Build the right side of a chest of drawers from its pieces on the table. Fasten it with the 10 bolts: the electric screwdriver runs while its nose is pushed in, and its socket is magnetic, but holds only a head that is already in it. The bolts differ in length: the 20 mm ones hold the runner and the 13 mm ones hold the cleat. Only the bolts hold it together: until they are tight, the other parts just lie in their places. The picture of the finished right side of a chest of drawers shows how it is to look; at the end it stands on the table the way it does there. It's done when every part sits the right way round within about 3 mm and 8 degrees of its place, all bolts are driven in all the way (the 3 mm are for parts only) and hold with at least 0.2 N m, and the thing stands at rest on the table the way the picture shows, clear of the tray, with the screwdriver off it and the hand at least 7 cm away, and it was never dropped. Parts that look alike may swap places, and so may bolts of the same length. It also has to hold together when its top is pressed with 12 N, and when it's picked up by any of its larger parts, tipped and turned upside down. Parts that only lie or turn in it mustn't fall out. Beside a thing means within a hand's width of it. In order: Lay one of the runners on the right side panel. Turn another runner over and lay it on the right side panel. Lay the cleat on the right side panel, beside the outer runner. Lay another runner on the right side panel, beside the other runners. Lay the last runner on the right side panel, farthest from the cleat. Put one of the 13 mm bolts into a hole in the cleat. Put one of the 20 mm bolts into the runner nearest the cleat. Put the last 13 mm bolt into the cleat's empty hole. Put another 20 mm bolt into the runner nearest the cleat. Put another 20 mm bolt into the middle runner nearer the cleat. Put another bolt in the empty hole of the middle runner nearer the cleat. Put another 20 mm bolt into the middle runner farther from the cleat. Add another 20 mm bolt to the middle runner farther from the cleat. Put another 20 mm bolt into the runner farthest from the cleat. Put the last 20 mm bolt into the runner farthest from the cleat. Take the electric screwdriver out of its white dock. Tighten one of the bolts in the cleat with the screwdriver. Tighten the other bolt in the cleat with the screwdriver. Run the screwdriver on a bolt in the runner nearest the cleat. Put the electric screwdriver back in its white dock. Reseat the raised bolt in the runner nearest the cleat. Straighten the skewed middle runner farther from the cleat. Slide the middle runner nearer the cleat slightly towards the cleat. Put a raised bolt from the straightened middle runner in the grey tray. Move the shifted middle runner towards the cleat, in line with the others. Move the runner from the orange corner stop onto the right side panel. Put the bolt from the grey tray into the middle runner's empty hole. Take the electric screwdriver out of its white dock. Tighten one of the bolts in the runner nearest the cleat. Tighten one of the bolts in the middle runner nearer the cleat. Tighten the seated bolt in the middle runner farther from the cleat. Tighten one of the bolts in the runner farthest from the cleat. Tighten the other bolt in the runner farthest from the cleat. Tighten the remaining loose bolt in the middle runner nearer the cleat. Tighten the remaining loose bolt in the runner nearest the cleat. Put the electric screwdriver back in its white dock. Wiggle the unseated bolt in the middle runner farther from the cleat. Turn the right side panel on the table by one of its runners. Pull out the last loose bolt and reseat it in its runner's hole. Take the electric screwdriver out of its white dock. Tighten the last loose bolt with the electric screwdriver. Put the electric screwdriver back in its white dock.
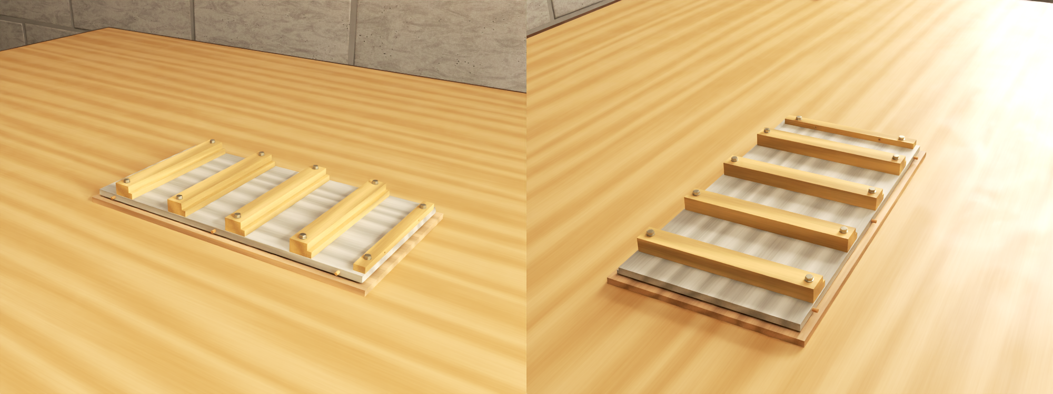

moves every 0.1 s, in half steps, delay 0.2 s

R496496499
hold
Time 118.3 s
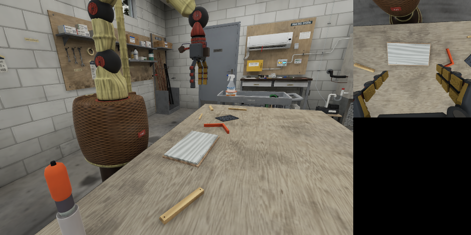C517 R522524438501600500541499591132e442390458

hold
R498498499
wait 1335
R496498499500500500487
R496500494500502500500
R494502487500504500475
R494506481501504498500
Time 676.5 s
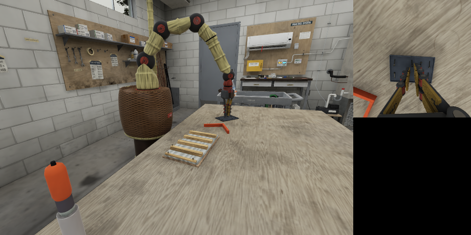C517 R590589544502600499587499549012e530433543

R498518499
R498512499
R497504501
hold
R498498499500498500494
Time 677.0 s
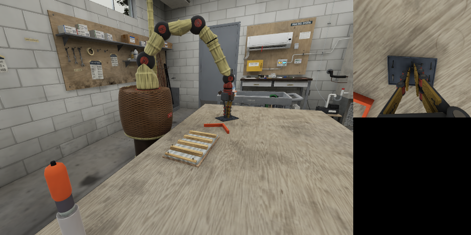C517 R590593544501600499587499549011e532436543

R498498499500498500495
R498492499500500500500
hold
R498500499
hold
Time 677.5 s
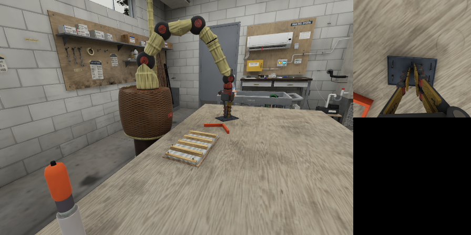C517 R590593544501600499587499550010e532436543

hold
hold
hold
hold
hold
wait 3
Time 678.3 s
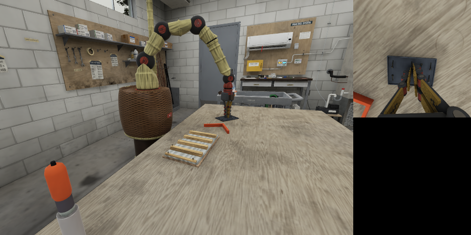C517 R591593544501600499587499550006e532436543

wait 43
R496500499
R496494499
R496484494
R493472485500504500500
R489462468500508500500
R482454451500512500500
R499504508500498500500
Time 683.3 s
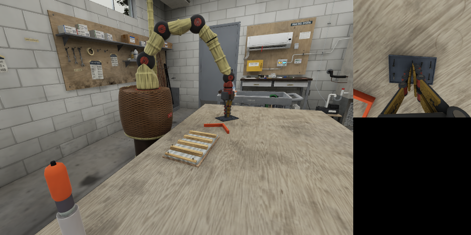C517 R590590543501600499587499549003e531434542

hold
hold
hold
hold
hold
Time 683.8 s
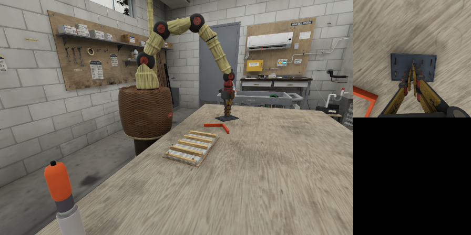C517 R590589542501600499588499548003e530433542

hold
hold
hold
hold
hold
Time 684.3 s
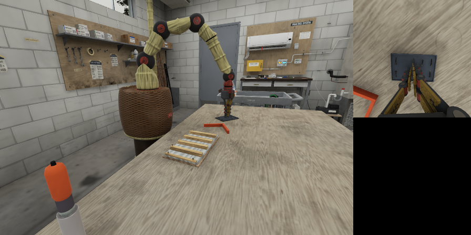C517 R590589542501600499588499548003e530433542

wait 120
R498496499500500500508
R497496501
R499496504
R500494506503498499500
R502494507
R500494506
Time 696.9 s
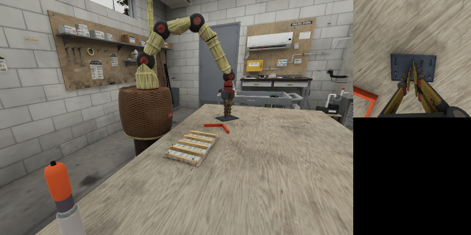C517 R590589542501600499588499548011e530433542

R498496506500498500500
hold
R498496499
hold
hold
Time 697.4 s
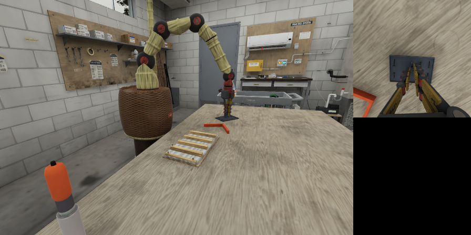C517 R591589544501600500587499550011e530433543

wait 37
R498500499
R498506499
R498512499500502500500
R498518499
R498514499
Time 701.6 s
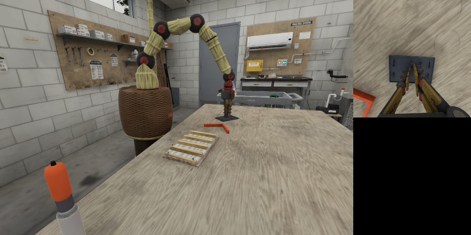C517 R591590544501600500587499550011e530434543

R498508499
hold
R496498500
R496498500501500498495
R496498499500500500496
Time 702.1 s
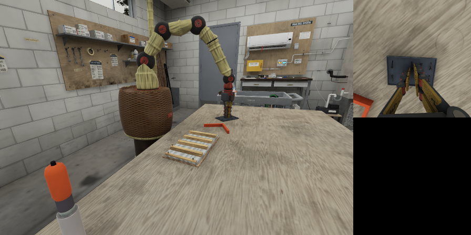C517 R591593544501600500587499549011e532436543

hold
hold
hold
hold
R498496499501500498497
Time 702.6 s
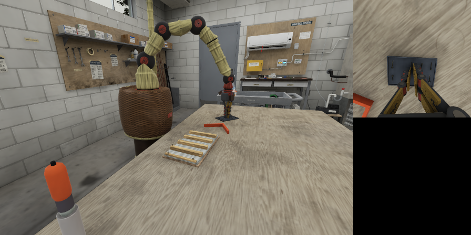C517 R590593544501600500587499549007e532436543

hold
hold
hold
hold
hold
hold
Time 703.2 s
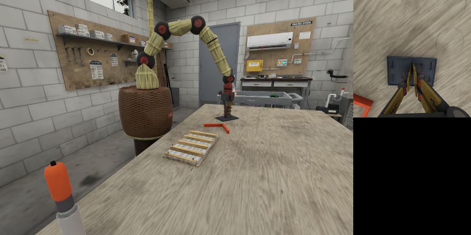C517 R591593544502600500587498549006e532436542

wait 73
R498494499
R498488499
R496476494500502500500
R492466482500504500500
R486456463500508500500
R480452445500512500500
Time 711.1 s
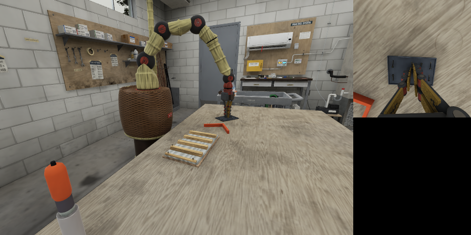C517 R590591543502600500588499548006e530433542

R477456427500518500500
R473468415500520500500
R472480406499522502500
R471486401499524502500
R470492399499524502500
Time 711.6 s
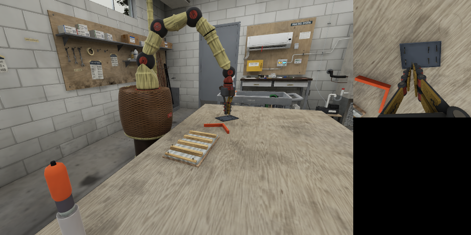C517 R586581528502600500593498537006e524426533

R469494396500524500500
R467500395498524499500
R467506395498524499500
R469514407497522501500
R473520419497518501500
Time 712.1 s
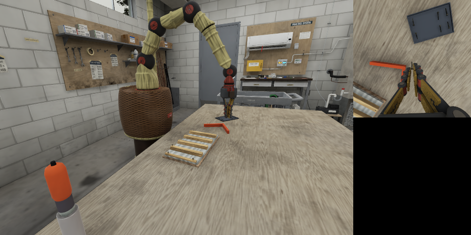C517 R578580501502600500599498516006e520424518

R480526441497514501500
R486526458500510500500
R491522477
R495518492498502499500
R496510499
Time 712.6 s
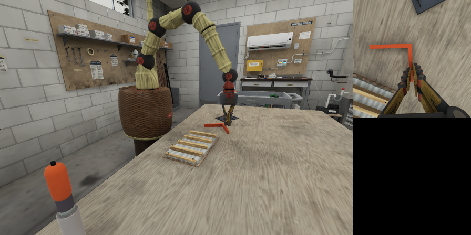C517 R573586482501600500600499500006e519429506

R497504501498500499506
R498500499
hold
hold
hold
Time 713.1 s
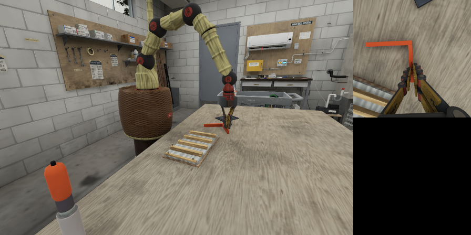C517 R572589480502600499600498499006e520431505

R496498500
R496496500502500501500
R496490500511500500500
R496484499520500499500
R497482497534500500500
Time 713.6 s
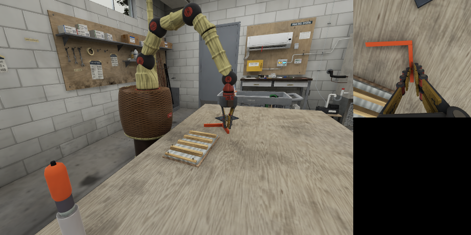C517 R572589480501600500600499499012e520431505

R497482497547500501500
R501486496558500499500
R503492499565500497500
R503496499568502496500
R501500498568502496500
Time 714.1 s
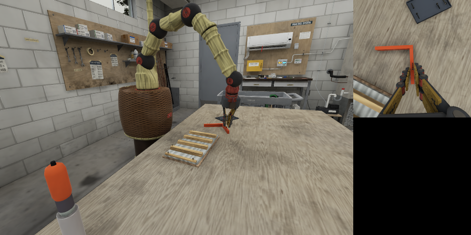C517 R572586480501595532600499499012e518437492

R499500497563500496500
R497500497556500498500
R496498499543500499500
R497500501529500498500
R499498502515502499500
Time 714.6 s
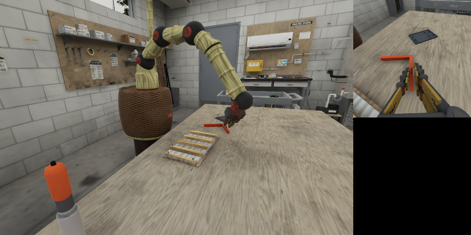C517 R572586479502559581600499498012e520469469

R497498501506502500500
R499496502
hold
hold
hold
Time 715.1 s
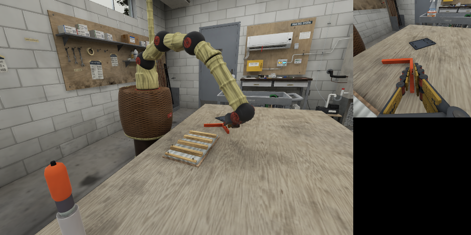C517 R572586479503551586600498498012e520473468

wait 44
R499496504500498500500
R500498506
R500502506500498500500
R500508506500498500500
R500510506
R499508504500498500500
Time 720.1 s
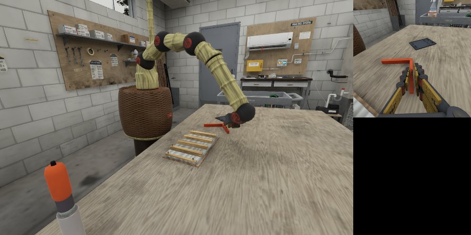C517 R572587479502550586600499499012e521475468

R499506502
R499504502
R497500501498500499494
hold
hold
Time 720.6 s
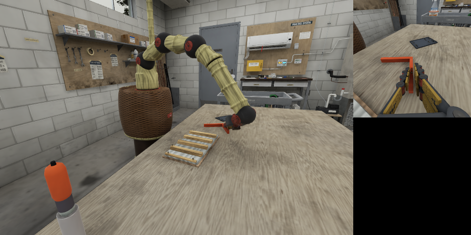C517 R573589480500550587600499500012e521477468

hold
hold
hold
R499500502
hold
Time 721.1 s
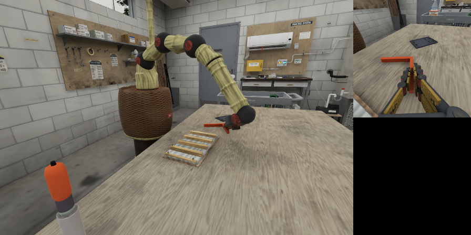C517 R572589480501551586600498500007e521477468

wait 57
R499496504
R497490501
R493478497496502499500
R487468489492502499500
R478460474483504500500
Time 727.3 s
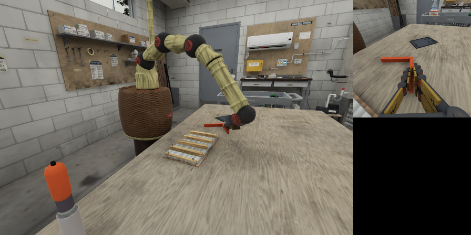C517 R573589479501551586600499500006e521476468

R467456457473506503500
R456452441463508503500
R446458428456508503500
R440466421451510505500
R440476417450510507500
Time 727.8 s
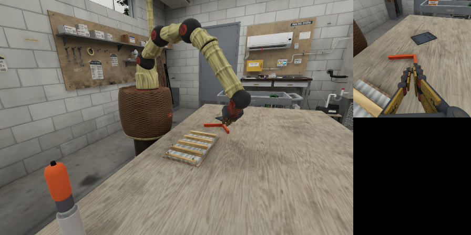C517 R566580470505566575600498495006e514456469

R441486413448510508500
R442494411447510510500
R441494409446512512500
R436496409446512514500
R434498409446512514500
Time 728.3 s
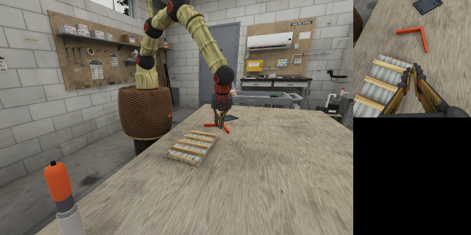C517 R550575448507592538599499485006e500433474

R434500410446512514500
R435502411447512516500
R440502415449512517500
R449508425453510516500e501530515
R458514437460508515500
